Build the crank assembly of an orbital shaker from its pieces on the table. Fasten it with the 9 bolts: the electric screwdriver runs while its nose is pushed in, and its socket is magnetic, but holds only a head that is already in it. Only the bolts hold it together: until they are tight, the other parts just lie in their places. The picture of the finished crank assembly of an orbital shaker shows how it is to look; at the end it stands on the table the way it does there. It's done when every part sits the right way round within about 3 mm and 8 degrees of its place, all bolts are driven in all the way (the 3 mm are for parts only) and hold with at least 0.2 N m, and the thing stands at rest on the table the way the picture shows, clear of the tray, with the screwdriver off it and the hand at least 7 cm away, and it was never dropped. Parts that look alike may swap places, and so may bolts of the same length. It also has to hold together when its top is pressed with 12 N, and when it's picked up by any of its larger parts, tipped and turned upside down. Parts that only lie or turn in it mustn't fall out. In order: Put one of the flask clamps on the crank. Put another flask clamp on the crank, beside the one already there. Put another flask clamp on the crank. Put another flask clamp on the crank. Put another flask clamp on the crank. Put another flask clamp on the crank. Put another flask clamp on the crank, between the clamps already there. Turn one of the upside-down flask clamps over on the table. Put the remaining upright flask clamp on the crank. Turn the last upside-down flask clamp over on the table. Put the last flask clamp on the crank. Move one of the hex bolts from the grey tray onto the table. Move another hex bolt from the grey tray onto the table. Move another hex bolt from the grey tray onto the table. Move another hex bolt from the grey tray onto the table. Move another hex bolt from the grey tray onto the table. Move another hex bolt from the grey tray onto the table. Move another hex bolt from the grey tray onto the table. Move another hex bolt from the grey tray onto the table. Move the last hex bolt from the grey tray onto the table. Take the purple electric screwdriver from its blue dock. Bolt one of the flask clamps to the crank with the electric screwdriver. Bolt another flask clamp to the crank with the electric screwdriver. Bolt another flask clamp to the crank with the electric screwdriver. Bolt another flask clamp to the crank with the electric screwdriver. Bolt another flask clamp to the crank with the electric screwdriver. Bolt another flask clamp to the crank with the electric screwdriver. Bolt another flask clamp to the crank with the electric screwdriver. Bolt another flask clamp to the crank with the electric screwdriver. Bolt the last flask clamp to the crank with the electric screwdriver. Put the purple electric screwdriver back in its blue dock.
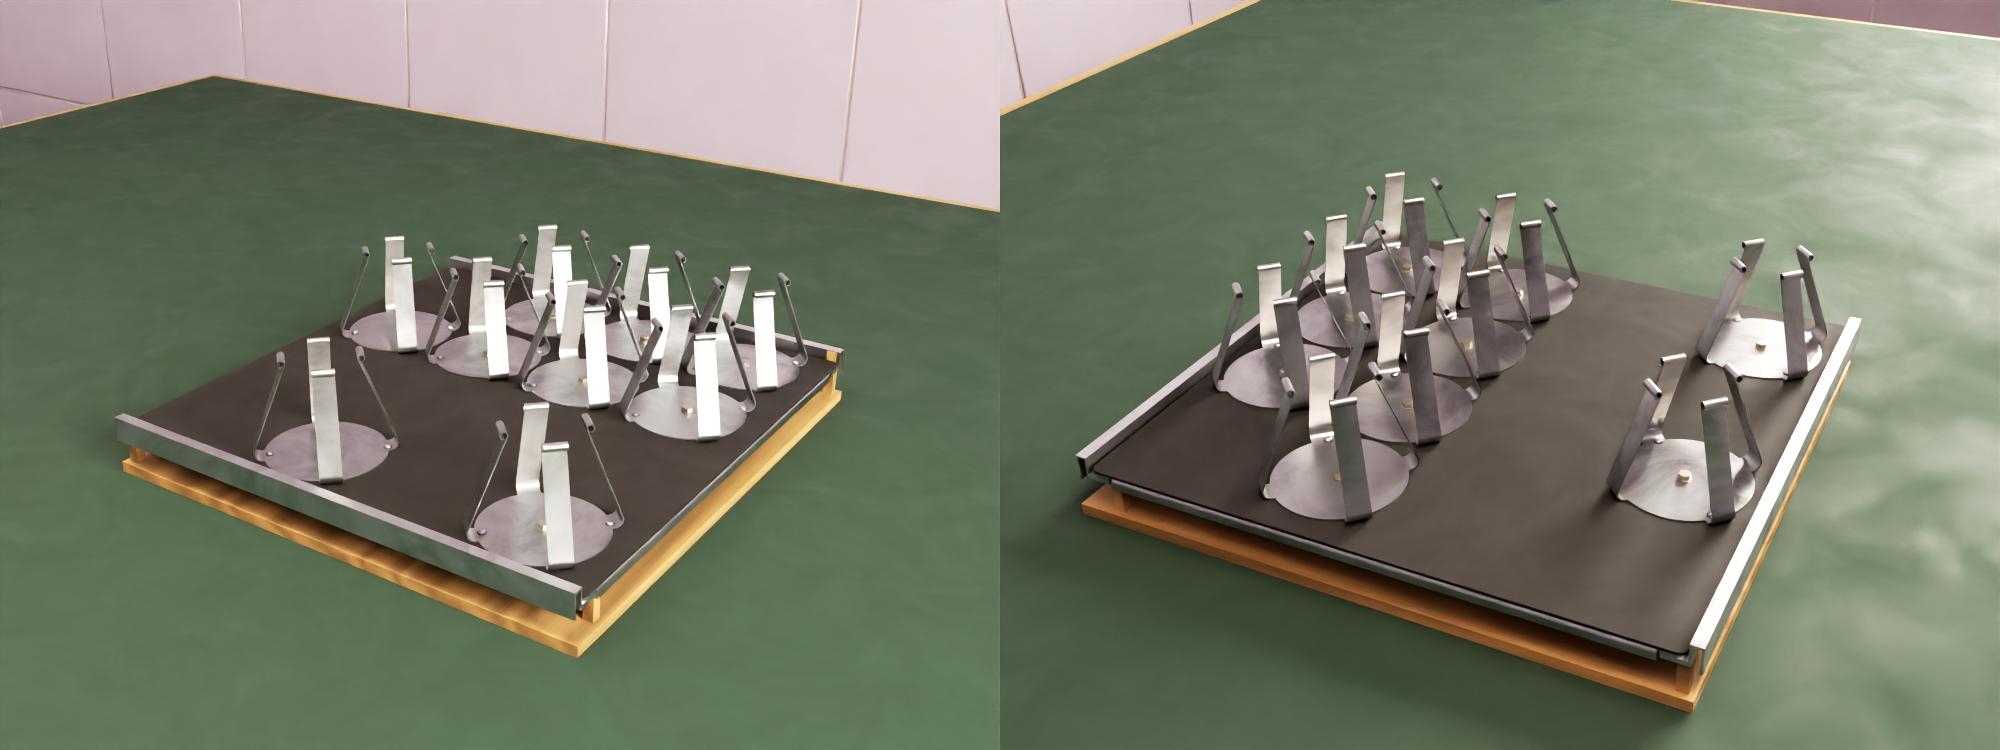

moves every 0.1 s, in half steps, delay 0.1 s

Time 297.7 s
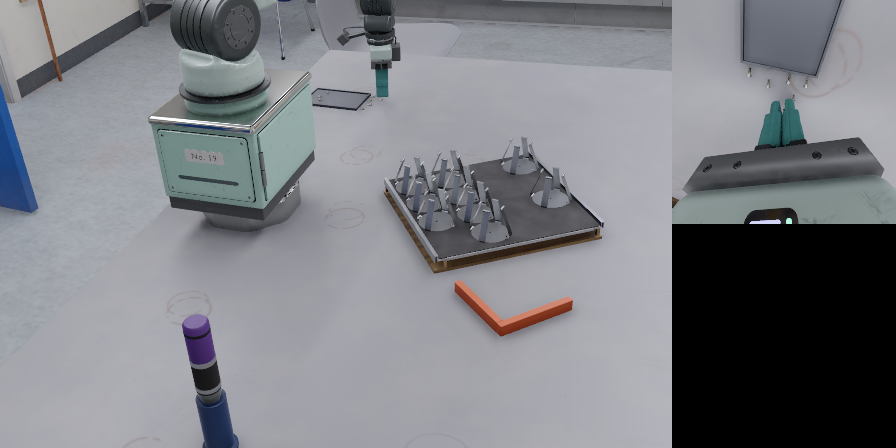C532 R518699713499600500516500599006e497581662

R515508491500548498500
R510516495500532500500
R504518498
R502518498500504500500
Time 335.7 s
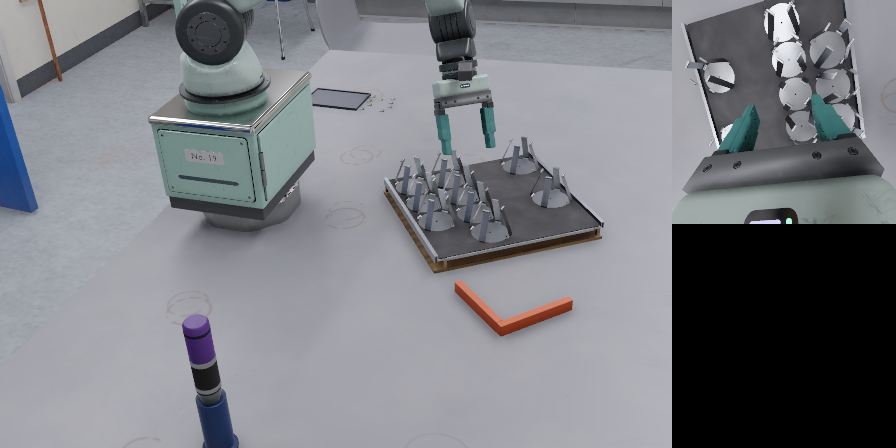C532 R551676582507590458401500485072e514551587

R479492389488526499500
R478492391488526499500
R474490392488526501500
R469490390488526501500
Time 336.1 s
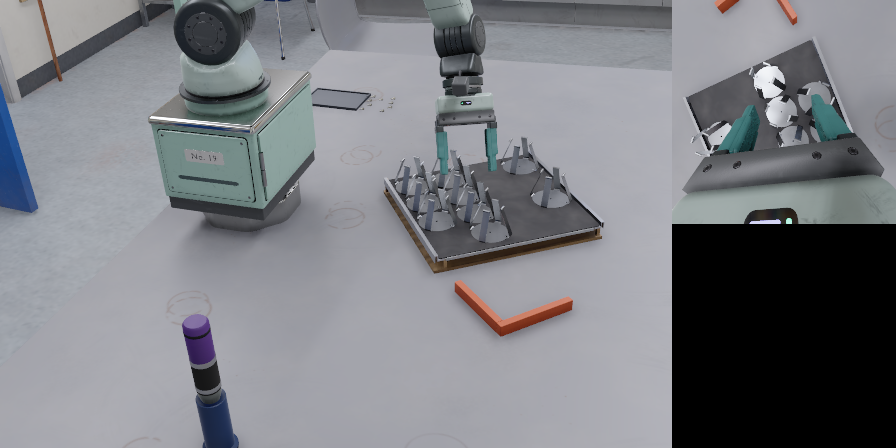C532 R546675559498587450400500503072e513550580

R466490392488524501500
R464490392488526501500
R462490397488526501500
R458492399488524503500
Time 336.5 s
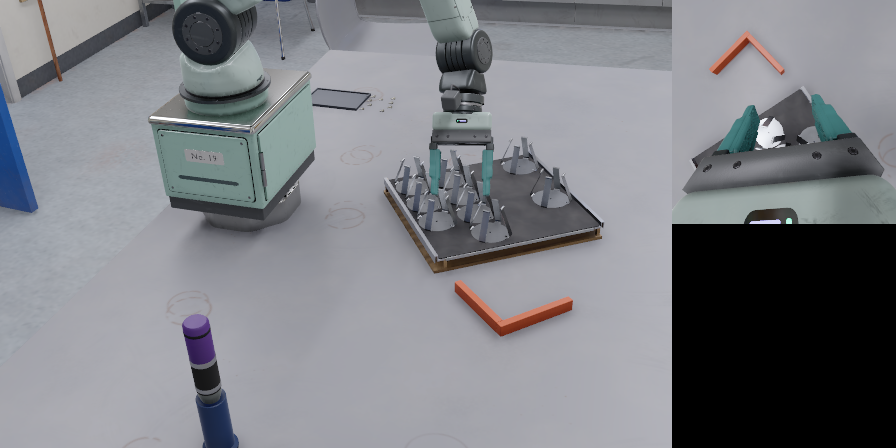C532 R540673540489583445402500519072e511550574

R452490399488526505500
R448488400488526505500e488506455
R442486402488526503500
R440488404488526505500
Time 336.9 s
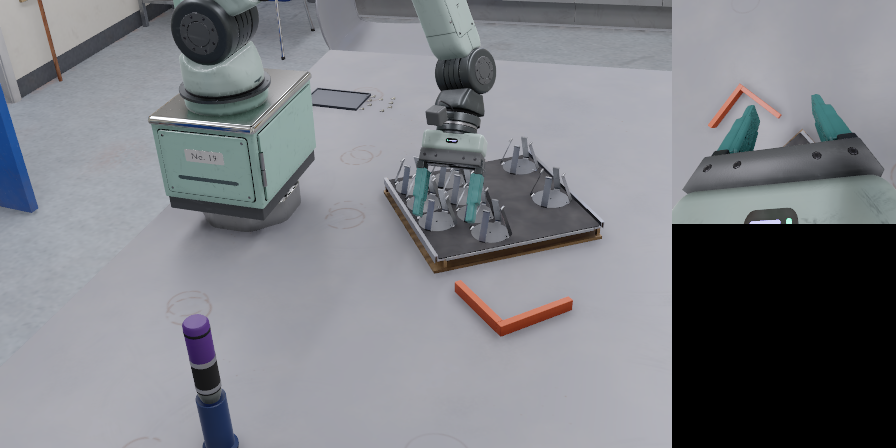C532 R529670517475577441408500539072e509552564

R436488403488526505500
R432488401490526507500
R430488405490526507500
R427490409490526507500
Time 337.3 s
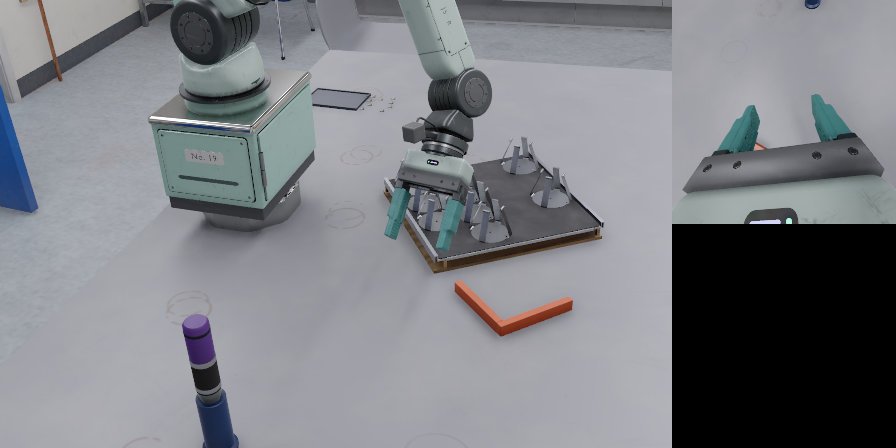C532 R515668497461572442417499555072e507554555

R425492418490526507500
R420490420490526507500
R416490424491526509500
R412490427491524509500
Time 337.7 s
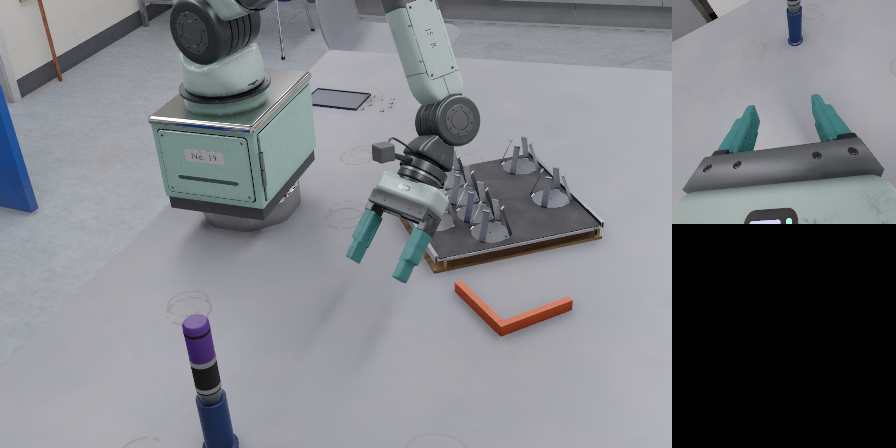C532 R502666482449567445427500568072e505557548

R410488425491526509500e474520450
R412488429493524509500
R414488428493524509500
R414488430493524511500
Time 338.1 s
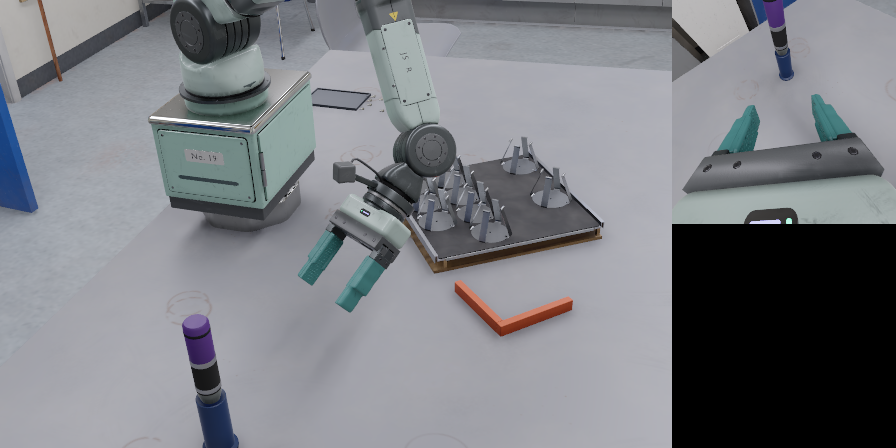C532 R483664467436560452440500580072e500561538

R416488430493526511500
R416490430495526510500
R425496438495522508500
R436504449496518506500
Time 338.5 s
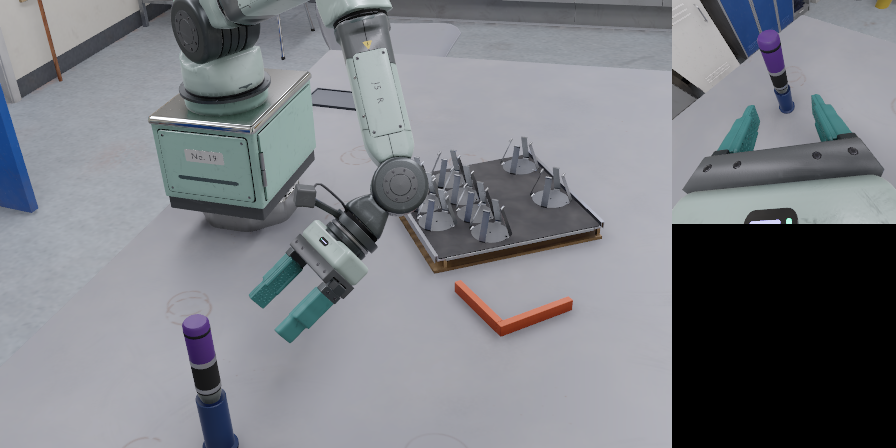C532 R467662452424553463456499590072e495569528

R459514467496510504500
R479520482498506504500
R494518494
hold
